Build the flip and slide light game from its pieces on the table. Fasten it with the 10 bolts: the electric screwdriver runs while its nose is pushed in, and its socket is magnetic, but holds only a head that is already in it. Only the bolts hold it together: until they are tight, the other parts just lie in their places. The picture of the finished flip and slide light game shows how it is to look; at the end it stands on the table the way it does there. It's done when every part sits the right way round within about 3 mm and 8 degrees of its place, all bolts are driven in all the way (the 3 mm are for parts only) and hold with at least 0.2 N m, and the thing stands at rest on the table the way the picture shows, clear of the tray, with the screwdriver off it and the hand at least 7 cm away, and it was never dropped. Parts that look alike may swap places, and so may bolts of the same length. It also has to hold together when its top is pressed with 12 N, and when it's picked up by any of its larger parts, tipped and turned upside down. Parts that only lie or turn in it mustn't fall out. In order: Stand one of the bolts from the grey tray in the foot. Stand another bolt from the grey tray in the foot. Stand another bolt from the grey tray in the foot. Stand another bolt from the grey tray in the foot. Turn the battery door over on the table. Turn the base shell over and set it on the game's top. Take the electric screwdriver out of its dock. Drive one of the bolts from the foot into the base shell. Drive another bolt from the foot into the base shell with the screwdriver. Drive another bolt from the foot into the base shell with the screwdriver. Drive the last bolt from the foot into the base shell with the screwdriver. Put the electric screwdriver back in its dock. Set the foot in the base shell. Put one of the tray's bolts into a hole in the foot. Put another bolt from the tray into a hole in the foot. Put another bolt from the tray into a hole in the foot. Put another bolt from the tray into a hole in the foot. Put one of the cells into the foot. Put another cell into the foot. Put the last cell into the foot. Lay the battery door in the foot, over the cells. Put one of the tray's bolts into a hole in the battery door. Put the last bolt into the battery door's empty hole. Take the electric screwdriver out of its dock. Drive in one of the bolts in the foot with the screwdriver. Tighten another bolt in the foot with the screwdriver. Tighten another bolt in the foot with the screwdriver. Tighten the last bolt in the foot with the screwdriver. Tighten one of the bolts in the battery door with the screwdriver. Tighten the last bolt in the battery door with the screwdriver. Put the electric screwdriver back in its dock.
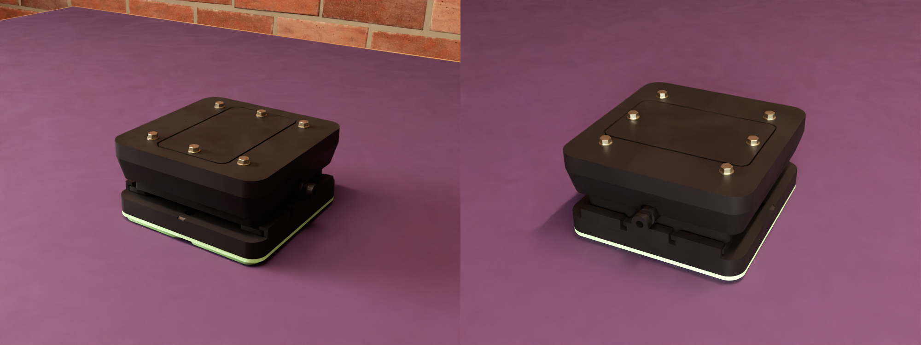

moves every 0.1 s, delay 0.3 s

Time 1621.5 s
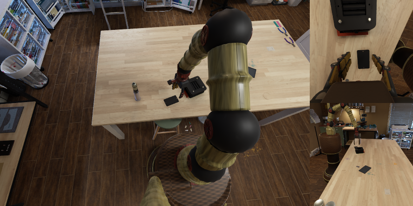C565 R536717372501600499539499408074e541556321

R498512497500501501500
R500504499
R501502499
R501502499
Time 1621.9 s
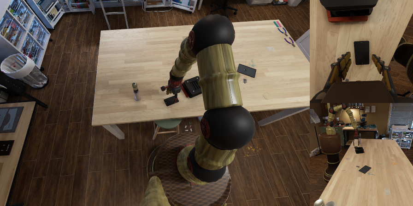C565 R529727367501600499538499408074e534561324

R501501500
hold
hold
hold
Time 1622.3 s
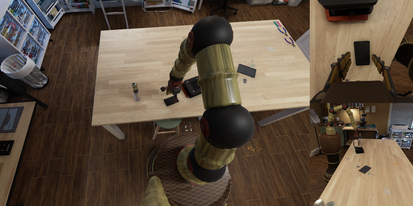C565 R528728367501600499538499407074e534562325

hold
hold
R501499499
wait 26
R501499499
R501502498
R501507497500499500500
R502511496500499501500
R502512497
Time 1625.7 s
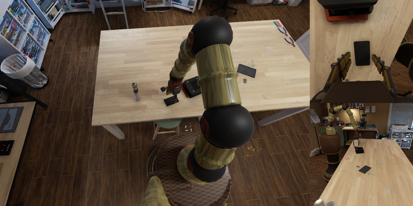C565 R528728367501600499538499407074e534563326

R502510498
R501506499
R501503499
R501502499
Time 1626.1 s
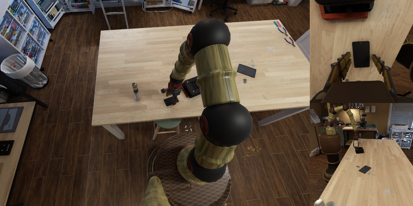C565 R529733366500600499539499408074e534567328

R501502499
R501501499
R501500499
hold
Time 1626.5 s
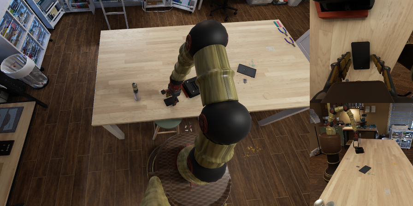C565 R529735366500600499539499408074e534568329

R501499499500500500482
hold
hold
hold
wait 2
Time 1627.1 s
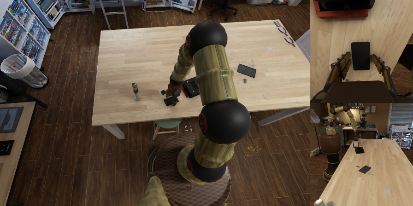C565 R529736366500600499539499408074e534568330

hold
hold
hold
hold
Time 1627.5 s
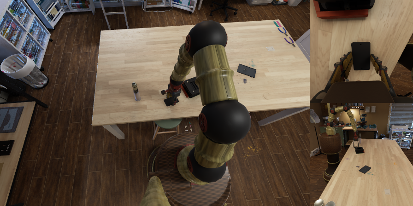C565 R529736366500600499539499408062e534568330

R501498499500500500490
hold
hold
hold
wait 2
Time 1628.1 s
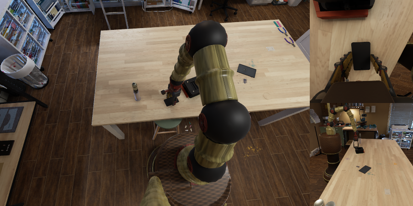C565 R529736366500600499539499408062e534568329

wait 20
R501497499
R501492499
R501483500500499500500
R503471501500497500500
R508462504500493500500
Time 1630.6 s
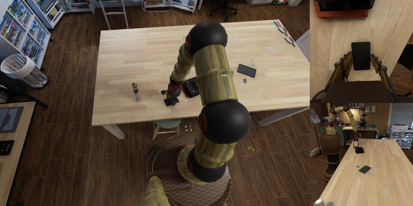C565 R529736366500600499539499408061e534568329

R518456508500484500500
R528457514500475500500
R536466518499468500500
R539478521499463500500
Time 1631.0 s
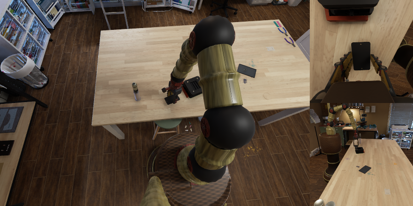C565 R531724367500600499545499411061e537558322

R540488523499461499500
R539494524500462499500
R538498522501462499500
R538499521501461500500
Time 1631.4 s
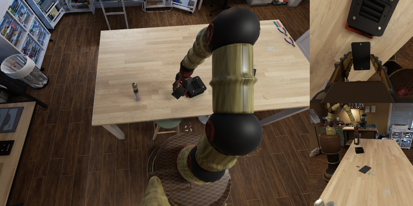C565 R545712375499600499581500441061e546554320

R539501520501461499500
R538501520501463499500
R534503519501466499500
R526504515501473500500
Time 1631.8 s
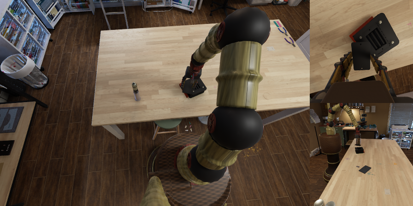C565 R560711384500600499600500492061e554557324

R515504508500484499500
R506503503
R501502500501498499500
R500502499
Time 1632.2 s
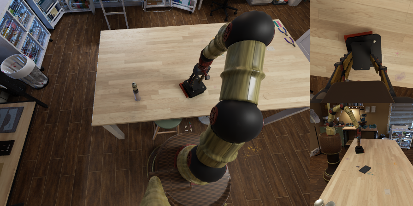C565 R573714390500600499594501535061e560562328

R500501499500499500500
R500500500
R500499500
hold
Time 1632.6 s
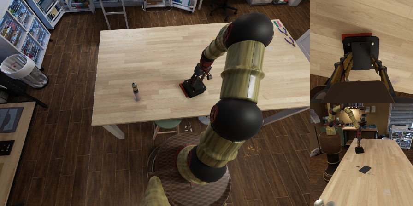C565 R574715391501600500592499538061e560563328

hold
hold
hold
hold
hold
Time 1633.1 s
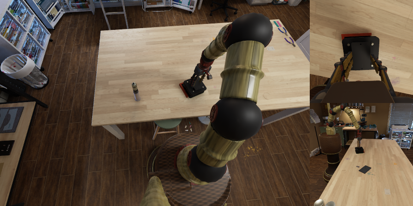C565 R574715391501600499592500539061e560563329

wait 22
R500499499
R500501499501500500500
R500502499
R500503498
R500503499501499500500
R500503499
R499502499
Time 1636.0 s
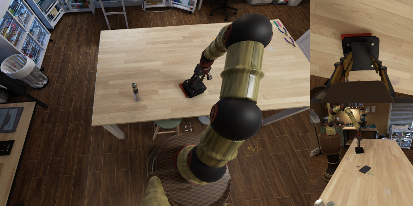C565 R574716391501600500592499539061e560564329

R499503498
R499502499
R499501499
R499500499
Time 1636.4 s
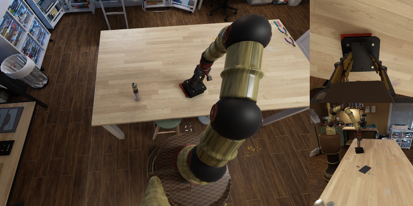C565 R574718391501600501592499540061e560565330

R500501498
hold
R500498499
hold
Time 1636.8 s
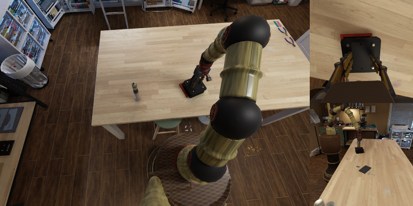C565 R574719391501600500592499540061e560565330

hold
hold
hold
hold
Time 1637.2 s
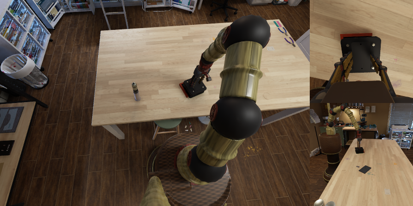C565 R574719391501600500592499540061e560565330

hold
hold
hold
hold
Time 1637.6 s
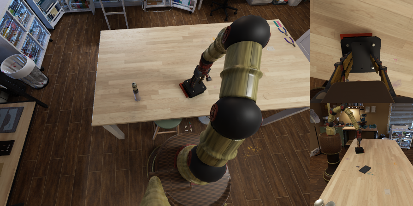C565 R574719391501600500592499540061e560565330

hold
hold
hold
hold
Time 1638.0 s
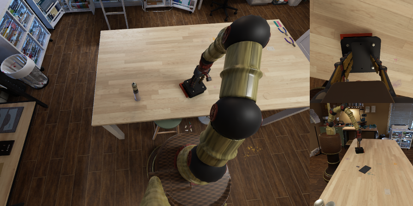C565 R574719391501600500592499540061e560565330

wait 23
R500498498500500500515
R500498498500500500510
hold
hold
hold
hold
hold
hold
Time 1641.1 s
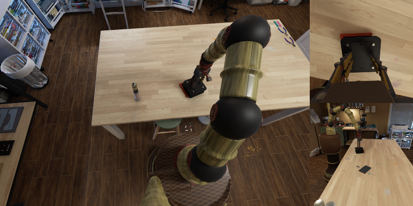C565 R574719391501600500592499540061e561565330

hold
hold
hold
hold
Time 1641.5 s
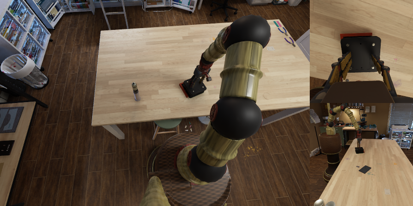C565 R574719391501600500592499540071e561565330

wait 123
R500496499
R500491499
R504487507500505500460
R511487519500513500460
R520491533500521500460
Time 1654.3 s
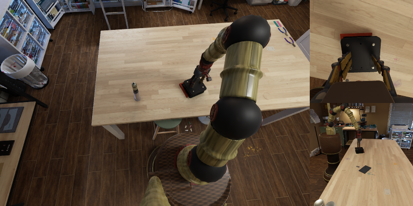C565 R574719391501600500592499540071e560564329

R525496541500527500500
R528498545500530500500
R529498545500531499460
R528497545501530499460
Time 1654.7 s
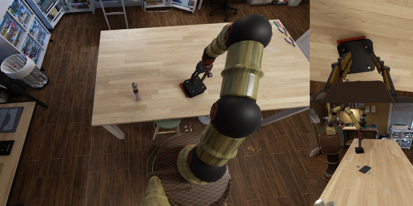C565 R580715401501600500598499519071e564568334

R527498544501530499461
R526498541501528500500
R523499537501525500500
R518498529502520499500
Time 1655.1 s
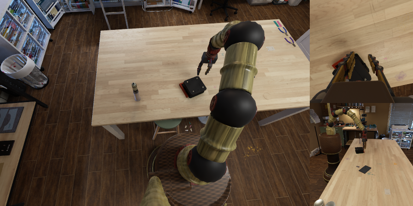C565 R591715419501600498597499476038e569581342

R512498519501514499500
R506497509501507499500
R502497502501503500500
hold
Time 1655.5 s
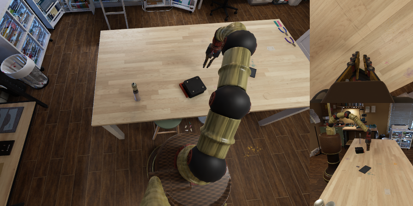C565 R600715433501600498584499445013e573592347

hold
hold
hold
hold
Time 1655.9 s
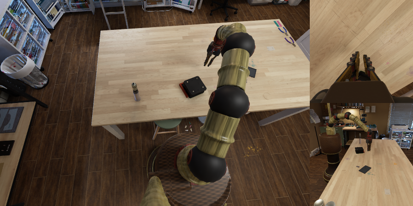C565 R601715435500600499581499441013e574593348

B500499500
B500493500
R499498499 B500483500
B500472500
B500462500
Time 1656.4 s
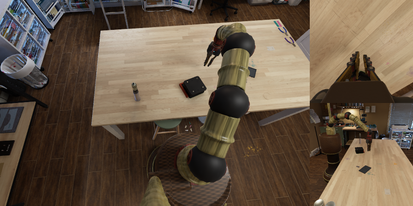C565 R601715435500600499581499442013e574593348

B501453500
B501445500
B501439500
B500434500
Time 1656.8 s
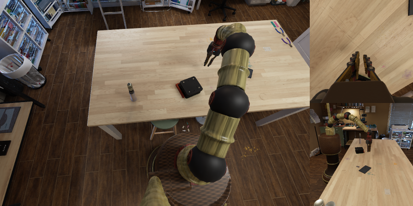C565 R602715435501600499581499442013e578593349

B501431500
B501430500
B501431499
B500433499
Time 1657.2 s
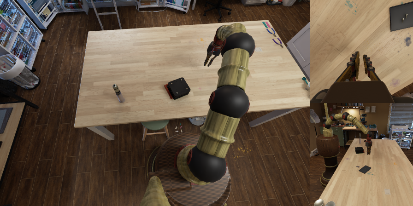C565 R602715435501600499581499442013e578593348

B500437500
B500443500
B500450500
B501458500
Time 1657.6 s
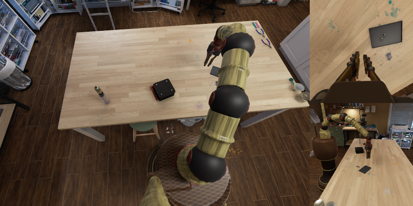C565 R601715435500600499581499442013e576593348

B501467500
B500478500
B500489500
hold
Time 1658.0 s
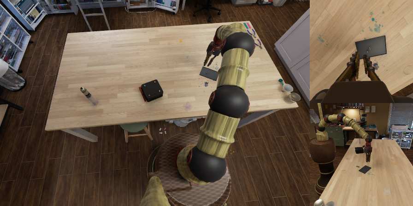C565 R600715435500600499581499442013e574592348

hold
hold
hold
hold
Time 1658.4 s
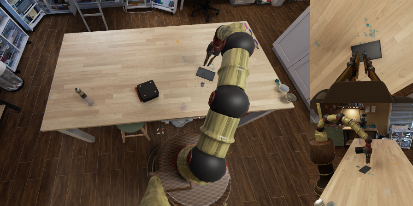C565 R600715435500600499581499442013e573592348

hold
hold
hold
hold
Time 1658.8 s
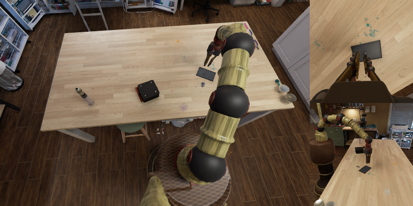C565 R601715435500600499581499442013e574593348

hold
hold
hold
hold
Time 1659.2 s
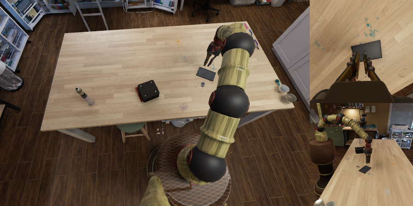C565 R601715435500600499581499442013e574593348

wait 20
R499503499
R500511499
R502525498
R503535498
R502530498
R501515499
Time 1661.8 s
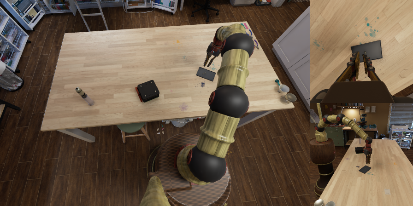C565 R601717435500600499581499442013e574594349

R500502500
R499501497
R499502498
hold
